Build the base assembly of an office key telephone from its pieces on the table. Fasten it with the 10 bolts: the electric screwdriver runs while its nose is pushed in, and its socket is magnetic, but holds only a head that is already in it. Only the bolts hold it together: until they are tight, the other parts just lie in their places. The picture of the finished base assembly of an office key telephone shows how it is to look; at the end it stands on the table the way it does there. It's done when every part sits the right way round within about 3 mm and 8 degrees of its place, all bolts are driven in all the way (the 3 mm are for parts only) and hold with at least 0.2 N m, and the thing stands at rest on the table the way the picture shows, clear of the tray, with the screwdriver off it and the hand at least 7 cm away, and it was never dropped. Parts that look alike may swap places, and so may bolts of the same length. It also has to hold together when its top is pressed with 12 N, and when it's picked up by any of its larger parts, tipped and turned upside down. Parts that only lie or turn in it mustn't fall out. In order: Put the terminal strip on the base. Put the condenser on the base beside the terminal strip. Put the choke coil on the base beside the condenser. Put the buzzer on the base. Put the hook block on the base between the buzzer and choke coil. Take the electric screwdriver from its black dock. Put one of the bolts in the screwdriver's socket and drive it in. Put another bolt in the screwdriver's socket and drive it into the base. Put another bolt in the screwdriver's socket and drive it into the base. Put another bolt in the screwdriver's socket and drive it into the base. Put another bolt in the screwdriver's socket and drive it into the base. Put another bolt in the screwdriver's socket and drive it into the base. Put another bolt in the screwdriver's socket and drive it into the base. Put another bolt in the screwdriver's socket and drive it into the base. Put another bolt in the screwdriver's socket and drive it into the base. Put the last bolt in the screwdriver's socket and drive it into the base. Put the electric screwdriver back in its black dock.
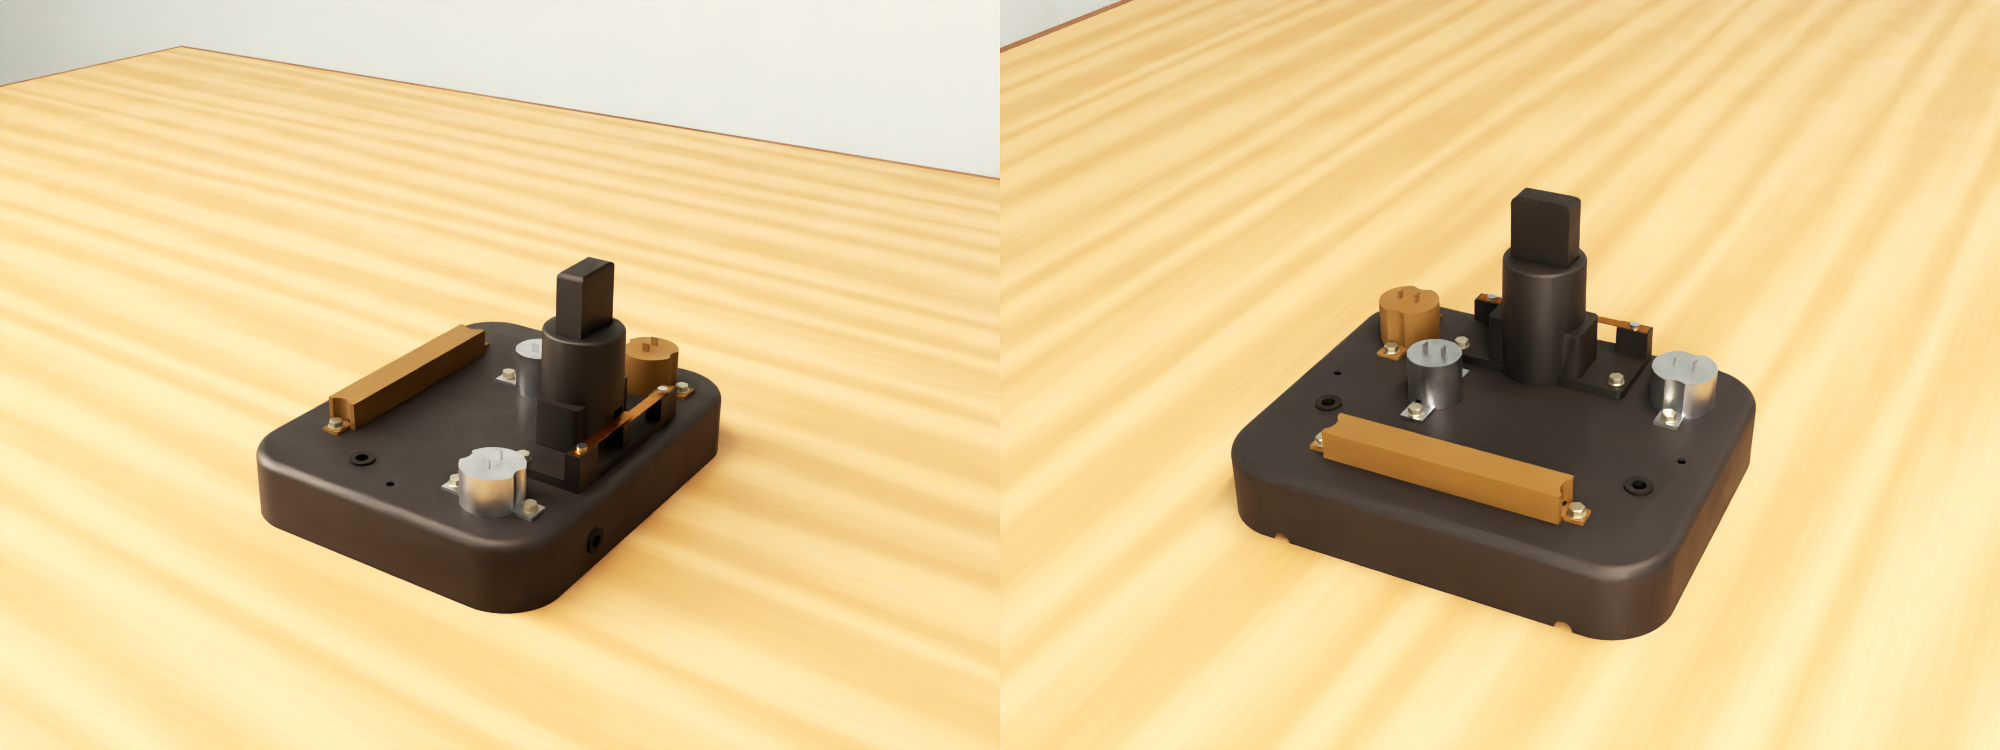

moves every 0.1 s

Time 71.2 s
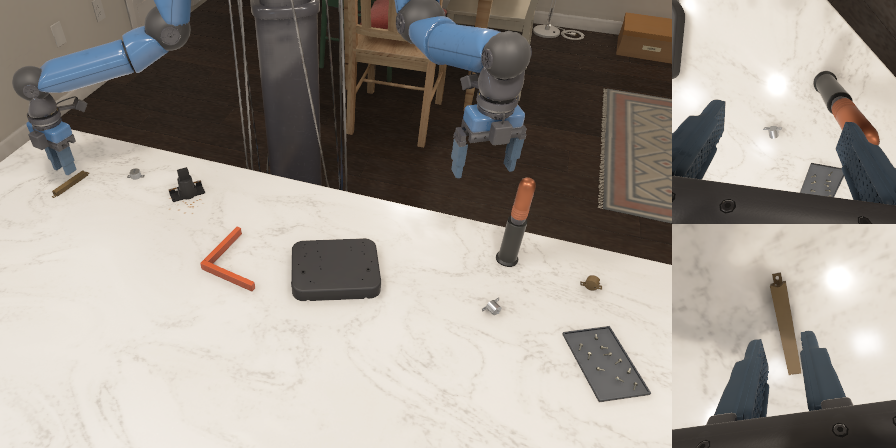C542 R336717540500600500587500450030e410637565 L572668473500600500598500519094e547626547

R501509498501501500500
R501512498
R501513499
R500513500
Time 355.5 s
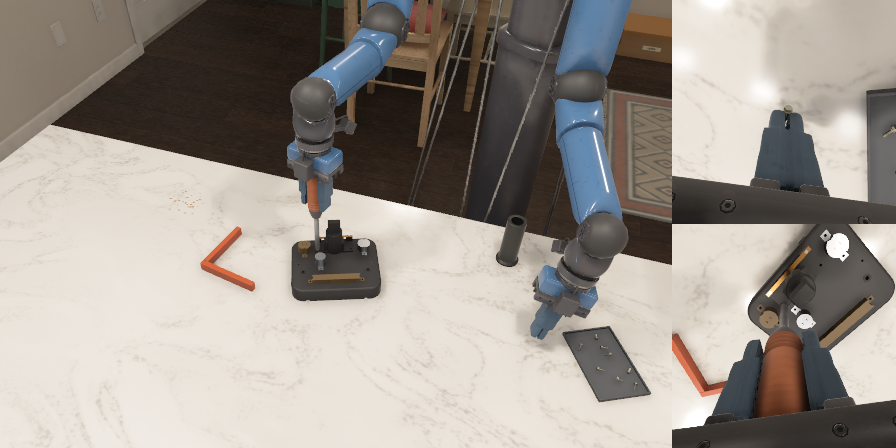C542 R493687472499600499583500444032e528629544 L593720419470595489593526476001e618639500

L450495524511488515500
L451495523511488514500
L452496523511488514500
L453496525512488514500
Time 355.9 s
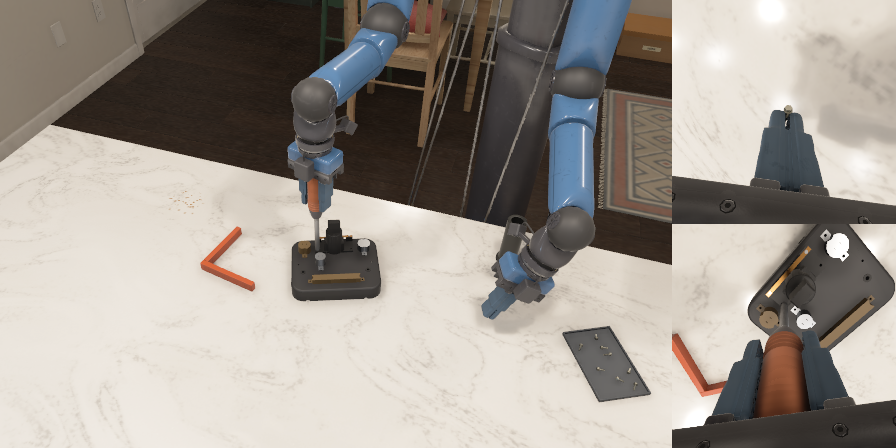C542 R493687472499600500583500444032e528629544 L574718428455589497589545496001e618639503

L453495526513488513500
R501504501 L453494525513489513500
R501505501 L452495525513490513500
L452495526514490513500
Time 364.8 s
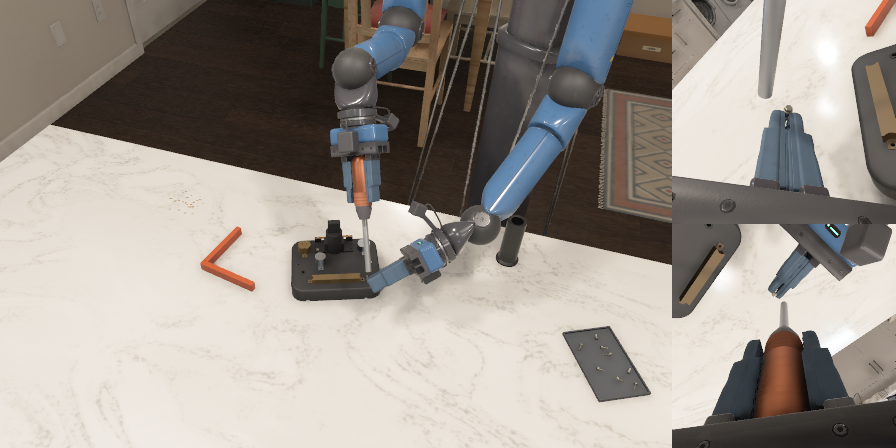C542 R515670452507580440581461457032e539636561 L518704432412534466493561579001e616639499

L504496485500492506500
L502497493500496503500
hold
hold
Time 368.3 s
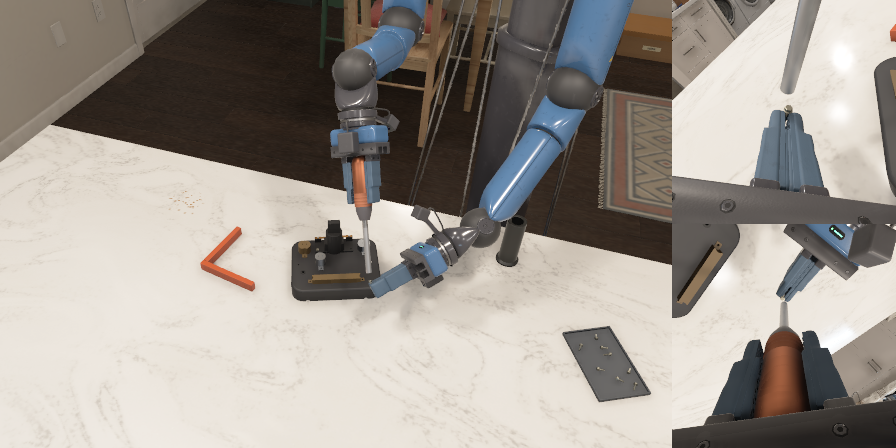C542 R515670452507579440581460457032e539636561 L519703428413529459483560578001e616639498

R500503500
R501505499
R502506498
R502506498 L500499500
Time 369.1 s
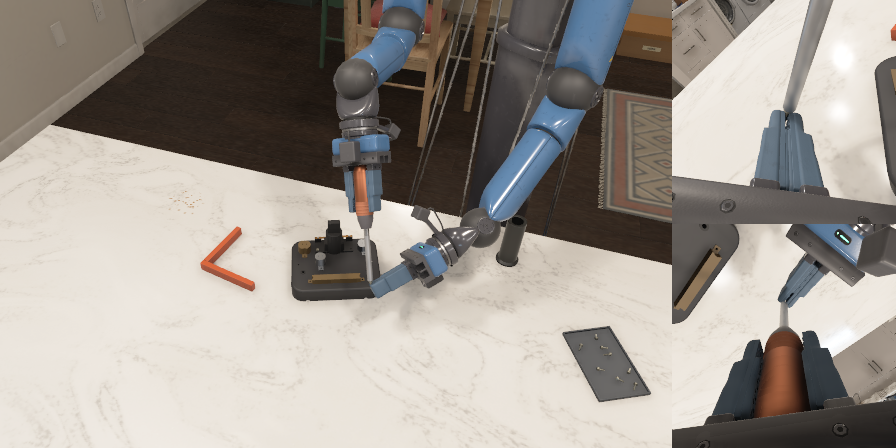C542 R516674450507579440581460457032e539636561 L519703428414529459483560578001e616639498

R502502499
hold
R501501502
R499501502
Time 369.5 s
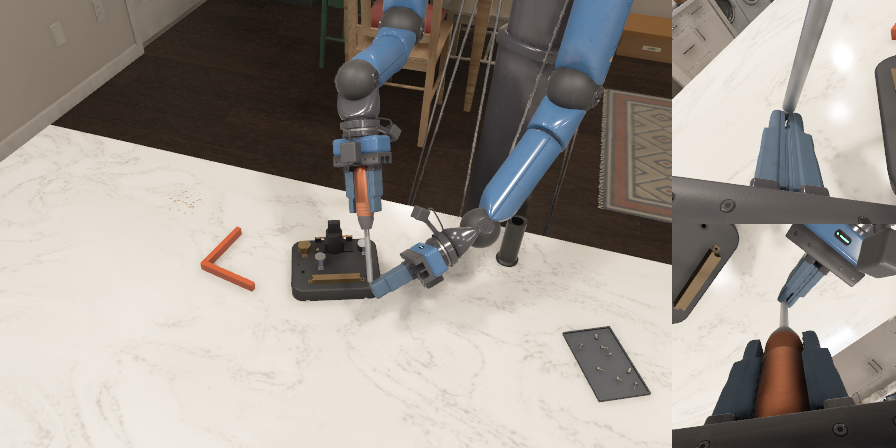C542 R516674451507579439581460457032e539636561 L519703428414529459483560578001e616639498

R498501500 L500498501
R499500498
R501499497
R502499498
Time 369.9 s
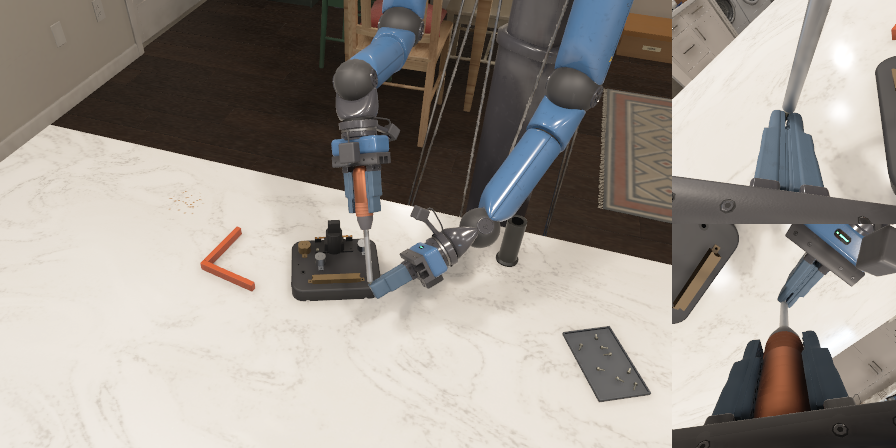C542 R516674450507579440581460457032e539636560 L519703428414529459483560578001e616639498

R502500500
R501501501
hold
hold
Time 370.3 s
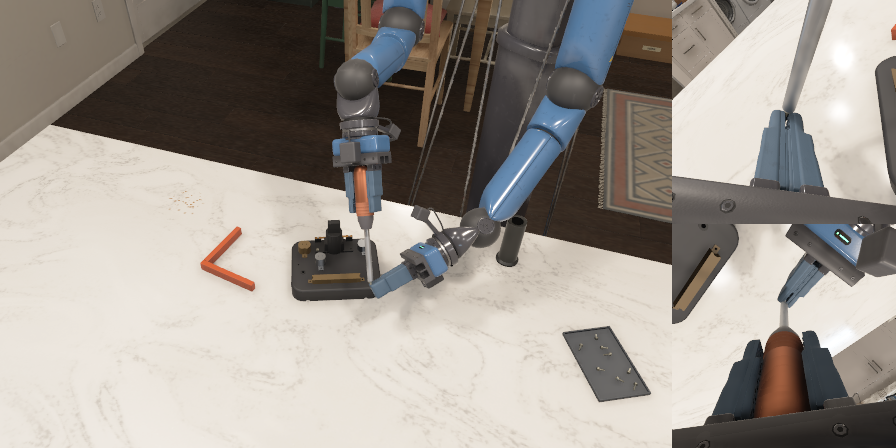C542 R516674450507579439581460457032e539636560 L519703428414529459483560578001e616639498

hold
hold
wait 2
R501500500500499501500
R501501500500493505500
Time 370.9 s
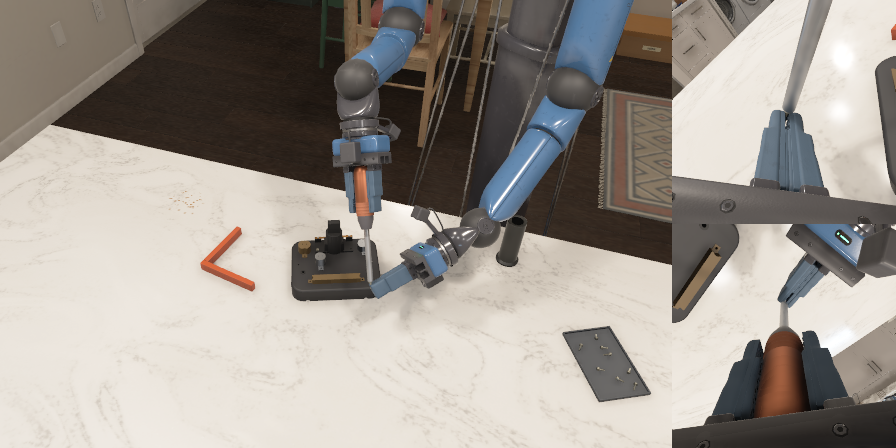C542 R516674450507579440583461459032e539636560 L519703428414529459483560578001e616639498

R500501500499487509500
R500501500498484511500
R501501500498484512500
R501500500499483513500
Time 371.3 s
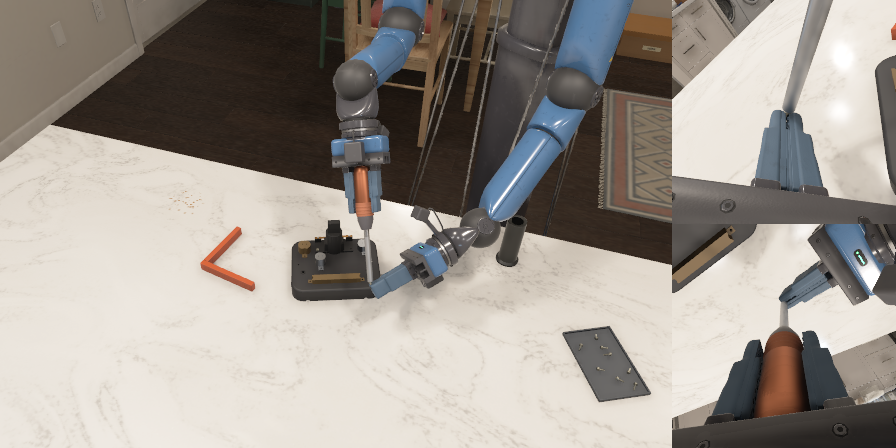C542 R516674450507579439595476480032e539636561 L519703428414529459483560578001e616639498

R501500500499483513500
R501500500499483512500
R500501500498484512500
R500501500498484512500
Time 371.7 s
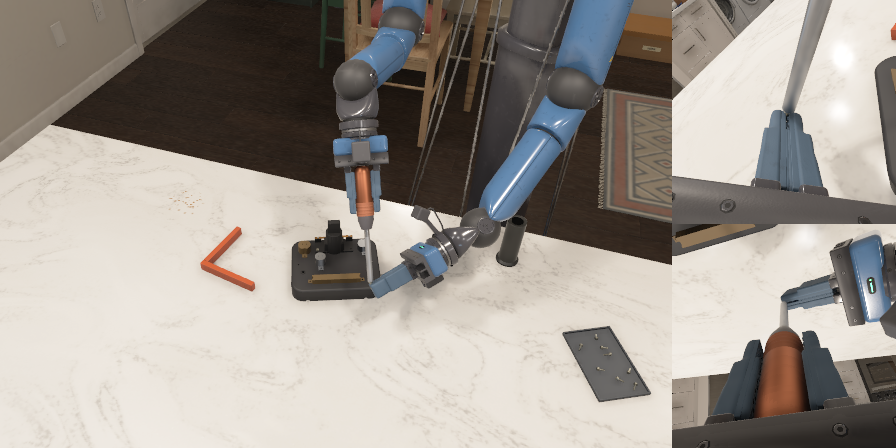C542 R516674450507579439600492502032e539636560 L519703428414529459483560578001e616639498

R500501500499483512500
R501500500499483512500
R501499501499484512500
R501499501498484512500
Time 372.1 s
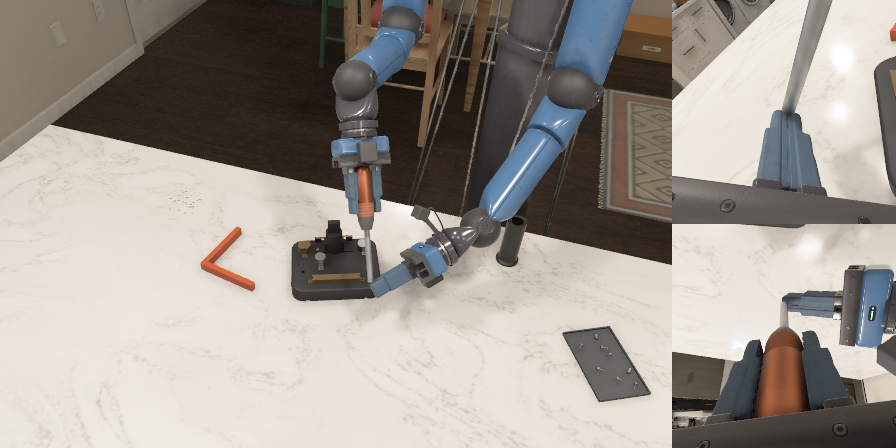C542 R516674450508579439594514530032e539636560 L519703428413529459483560578000e616639499

R501500500498483512500
R500499500499483512500
R500499500499485512500
R500499500499490507500
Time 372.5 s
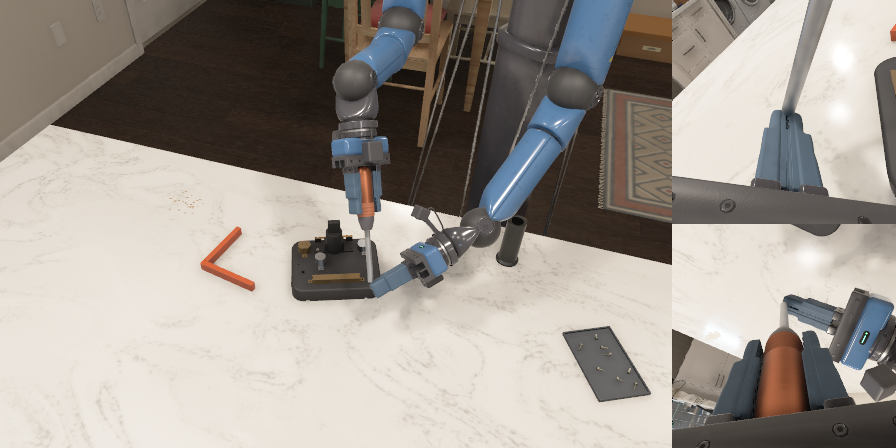C542 R516674450508579439581530550032e539636560 L519703428413529459483560578001e616639499

R500500500
hold
hold
hold
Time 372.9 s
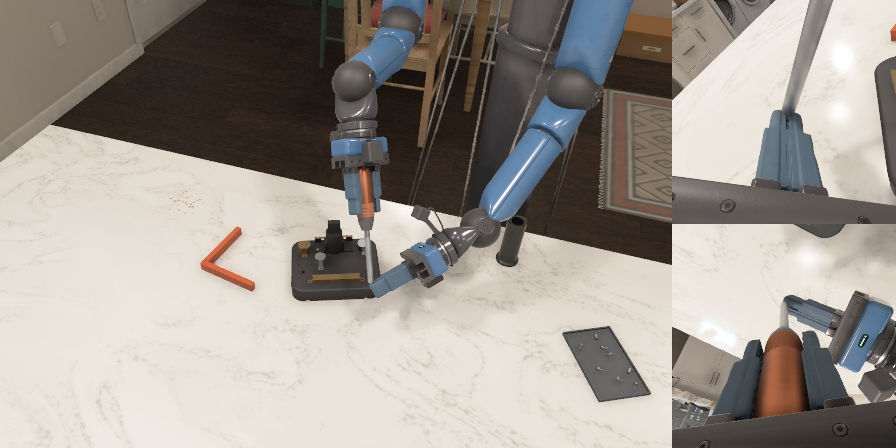C542 R516674450508579439580531551032e539636560 L519703428413529459483560578001e616639498

hold
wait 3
L500499500500500500514
L500499500500500500508
hold
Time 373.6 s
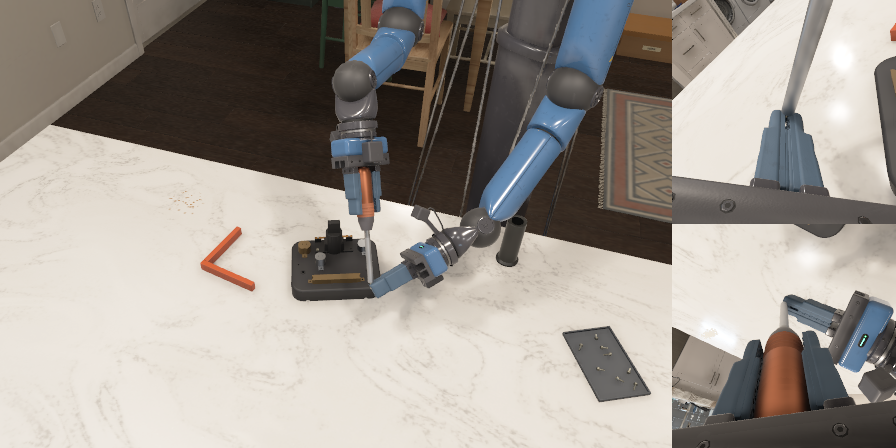C542 R516674450508579439580531551032e539636560 L519703428413529459483560578001e616639499

hold
hold
L500500501
hold
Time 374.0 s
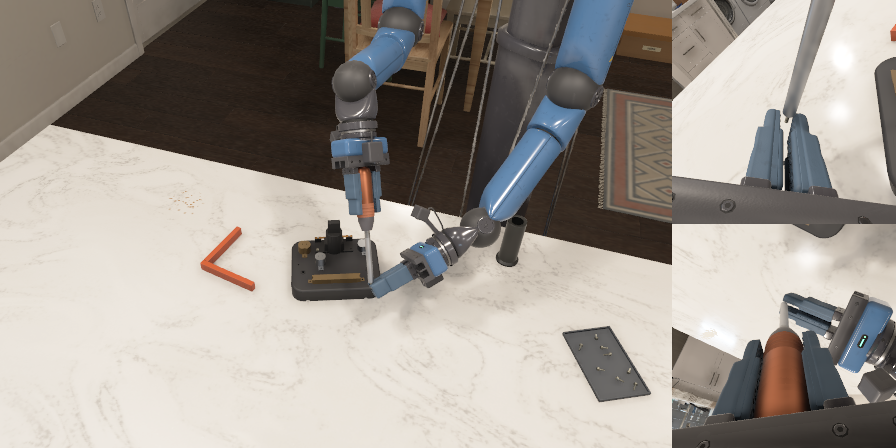C542 R516674450508579440580530551032e538636560 L519703428413529459483560578009e616639499

hold
hold
hold
hold
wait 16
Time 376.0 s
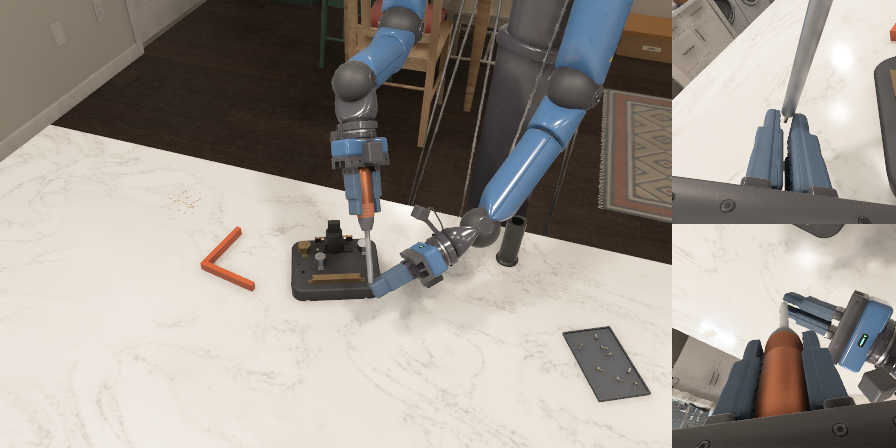C542 R516674450508579440580530551032e538636560 L519703428413529459483560578009e616639499

hold
hold
hold
hold
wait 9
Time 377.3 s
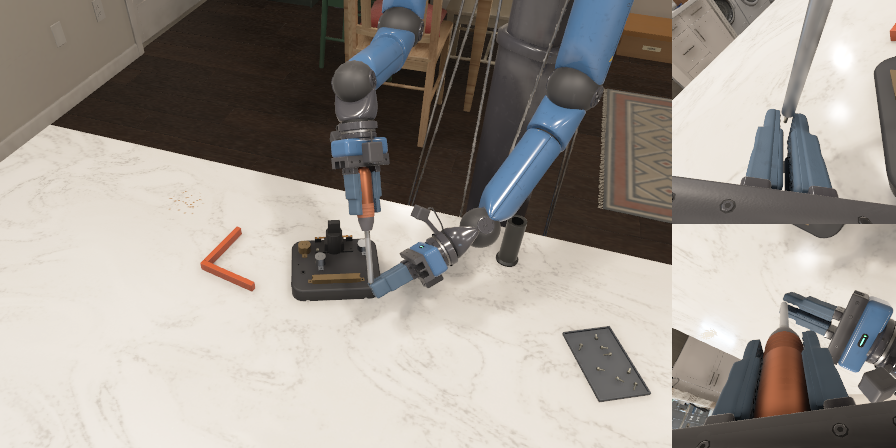C542 R516674450508579440580530551032e538636560 L519703428413529459483560578009e616639499

hold
hold
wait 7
R500497502 L501501499
R500495504500500501500 L504503498
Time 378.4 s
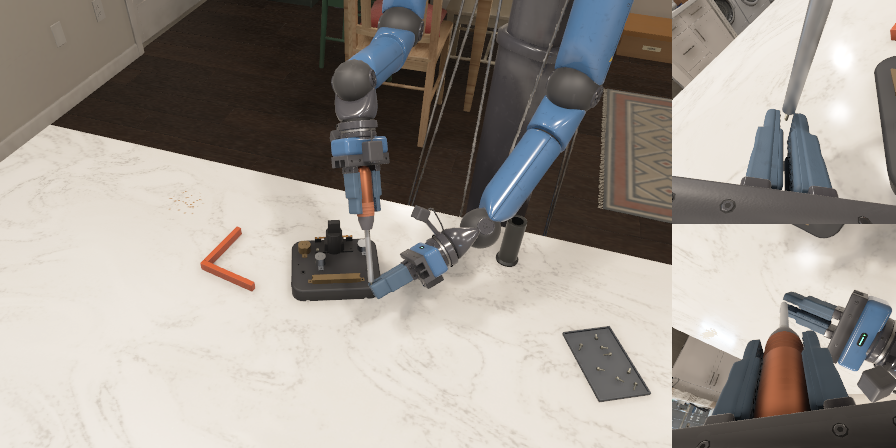C542 R516674450508579440580531551032e539636560 L519703428413529459483560578009e616639498

R499495507503500501500 L510505498504499499500
R498496510506500501500 L517506497508498498500
R496497514510500501500 L523505497512498497500
R495501518513500502500 L528505497516497496500
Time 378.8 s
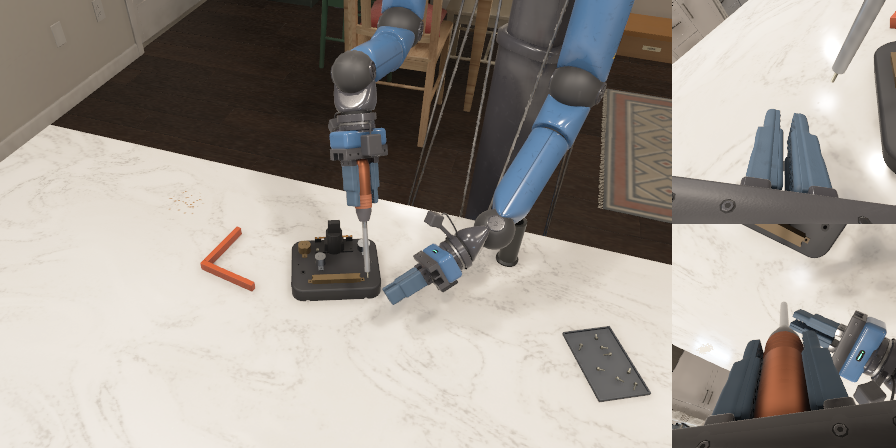C542 R514673456507586449580526555032e538636559 L528706427416538462483549586009e618639501

R494504520515500502500 L533506497518495495500
R494506522519500502500 L538506497520493494500
R494507523521500503500 L542506498522492493500
R495509524522500503500 L545508498524490491500
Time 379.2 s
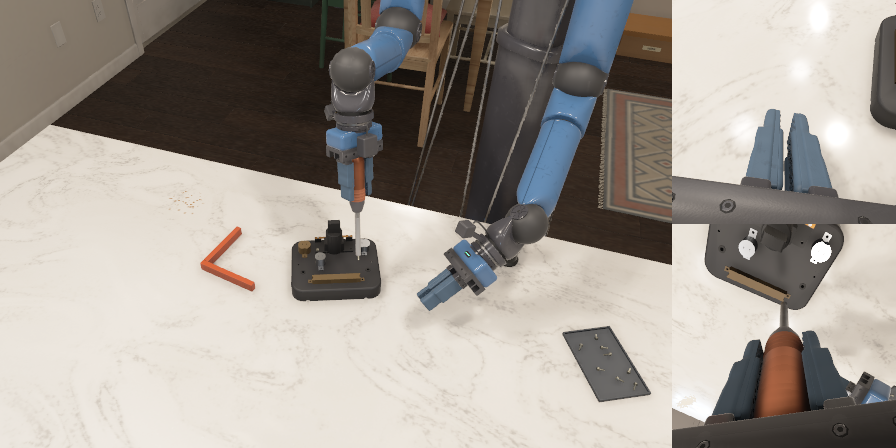C542 R512676465504597476579512560032e537634554 L545708425424557468477522595009e621639507

R495510523522500503500 L547510498526488490500
R496510518517500503500 L550509498527486489500
R498511512511500502500 L550507498526485488500
R499510507506500501500 L550505499524484487500
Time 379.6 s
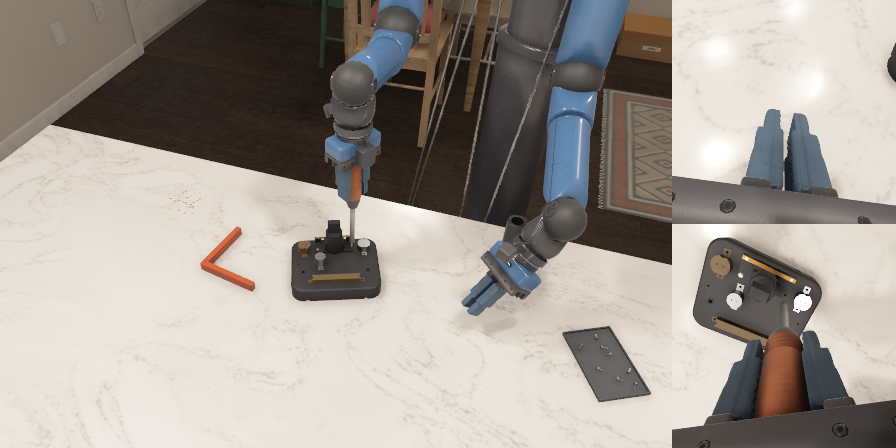C542 R511681472501600498579501562032e535632549 L567712424441579480458491590009e620638509

R499507503 L550504498523483487500
R499503501 L550505499522482486500
L550505500521482485500
L551505500520482484500
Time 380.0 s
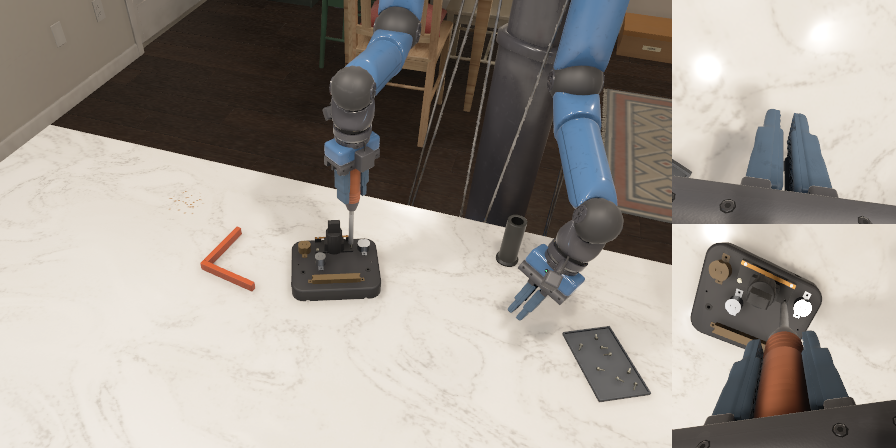C542 R510683473500600499579501562032e535632549 L589714424463593495432477569009e618639505

L553505499519481483500
L553505499517480482500
L551505500515480481500
L549505500514481481500
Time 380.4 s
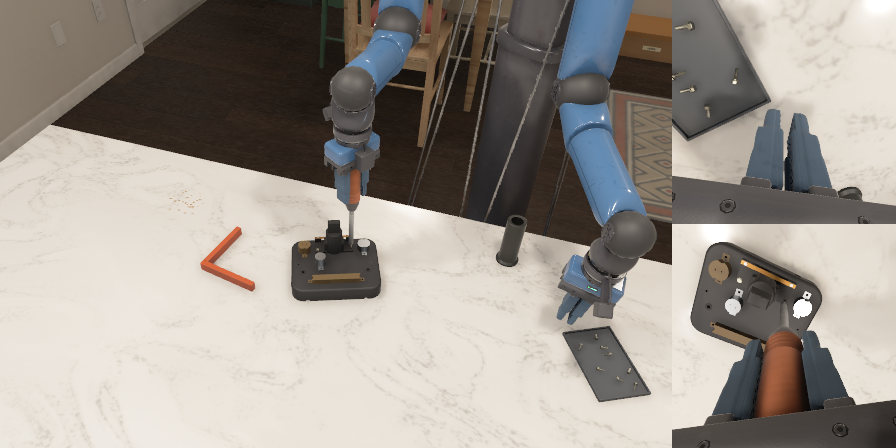C542 R510683472500600499579501562032e535632549 L612716424489599511409485539009e618639496

L545504498512483483500
L535507498508487486500
L523510500505491490500
L513510501503495494500
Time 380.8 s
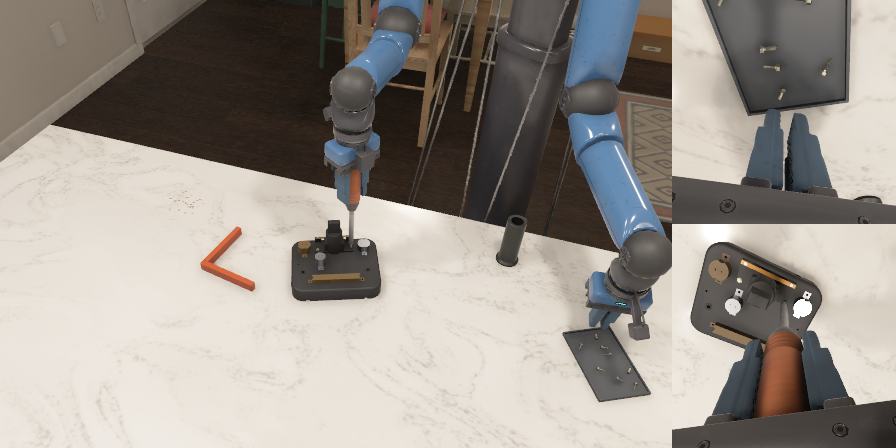C542 R510683472500600499579500562032e535632549 L626720423504598521402499521009e619638487

L505508501
L501505500
hold
hold
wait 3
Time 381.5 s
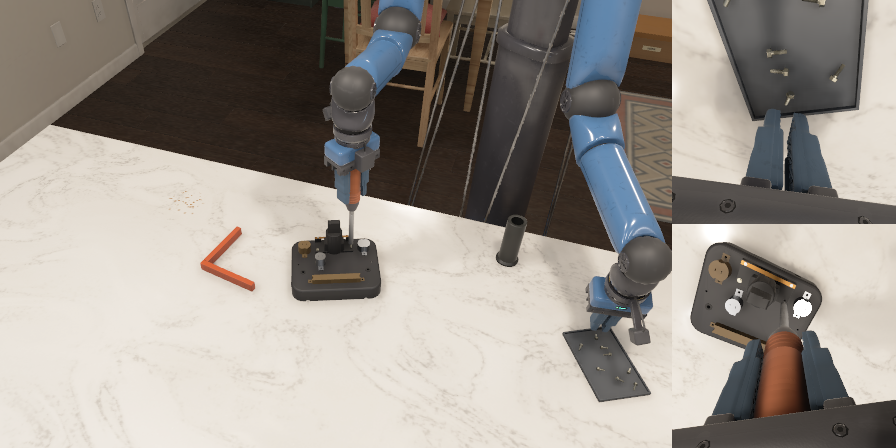C542 R510683472500600499579500562032e535632549 L627722423505597522402500521009e619638486

hold
hold
hold
hold
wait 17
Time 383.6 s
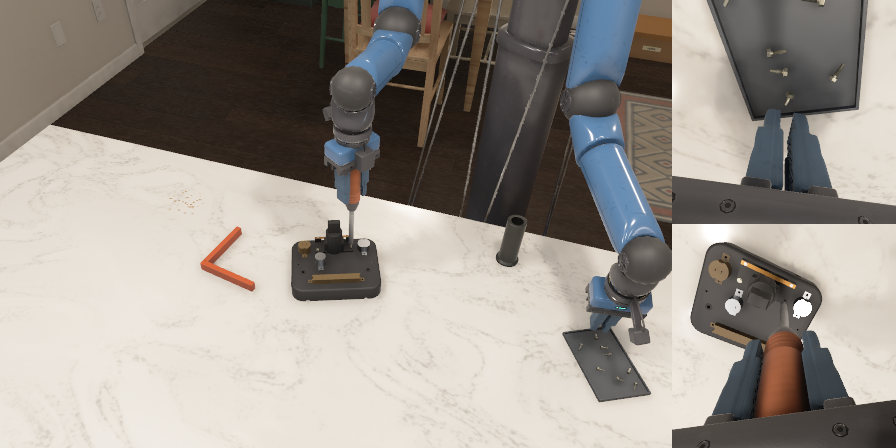C542 R510683472500600499579500562032e535632549 L627722423505597522402500521009e619638486

hold
hold
hold
hold
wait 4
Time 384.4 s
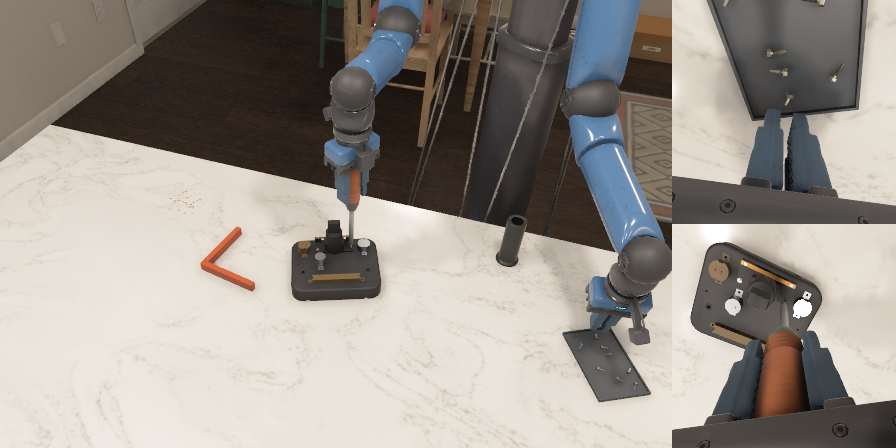C542 R510683472500600499579500562032e535632549 L627722423505597522402500521009e619638486

hold
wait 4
L500501499499502500500
R500501501 L500503498498505501500
R500502501 L500505497497508501500
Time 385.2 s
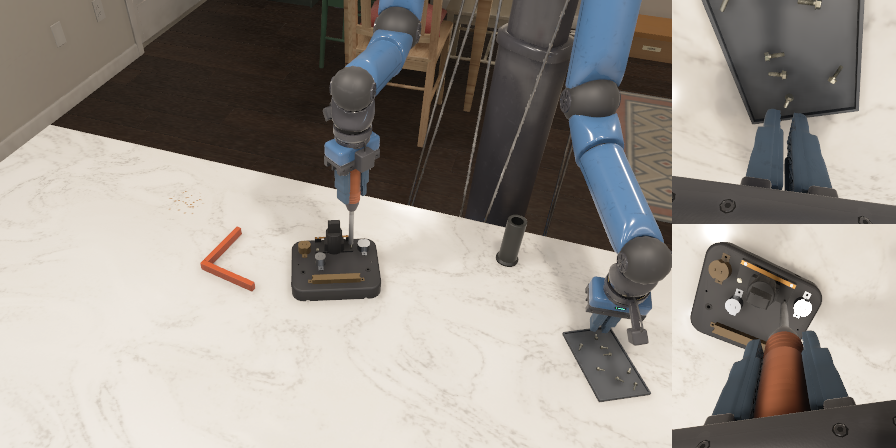C542 R510683473500600499579501562032e535632549 L627722423505598520403500524009e619638486

R500502501 L500507496496511501500
L500507497496511501500
R500501500 L501506498497507501500
R501501500 L501505499
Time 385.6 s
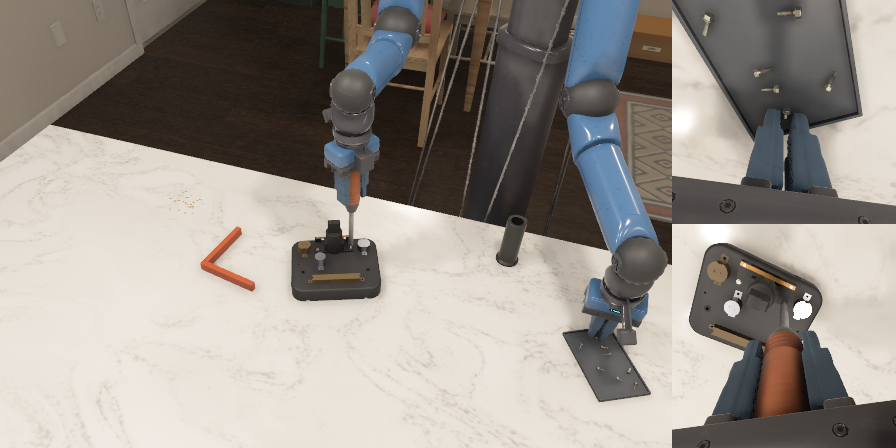C542 R510684473500600499579500562032e535632549 L627725422506599515407500537009e619638487

R502499500 L501503500500500500497
L501501500500500500500
R500499502
R499500502 L501501499
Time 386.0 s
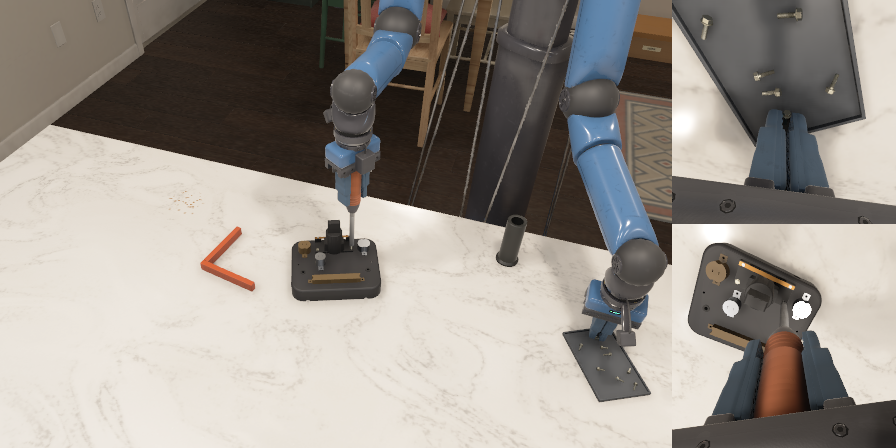C542 R510685473500600499579501562032e536632549 L627726421506599514408500538006e619638487

R499500501 L502500498
R499500500 L503500497
R499500498501500500500 L503500496
R500500498 L502500496500500500504
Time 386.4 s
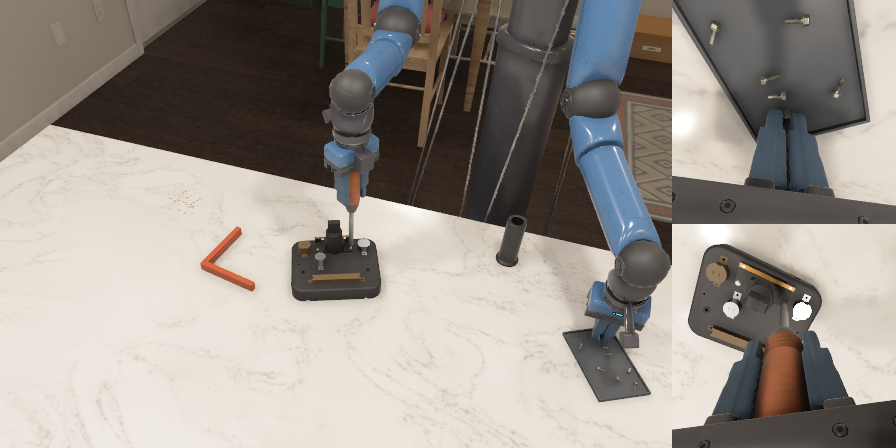C542 R510685473501600499579500562032e535632549 L628726420506599514407500538006e619638485

R502501498
hold
R501499501 L500499501
R501499502 L501498502
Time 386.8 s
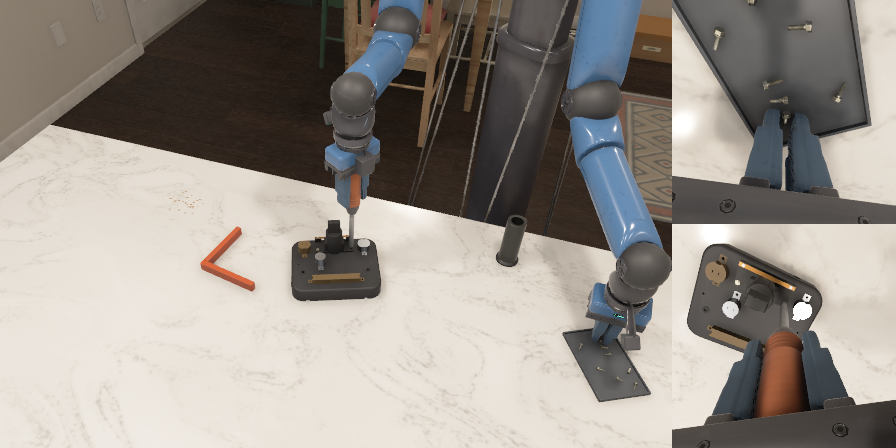C542 R510685473500600500579500562032e535632548 L628726420506599514407500538010e619638485

L502498503
L502499503
L501501503
L501502502
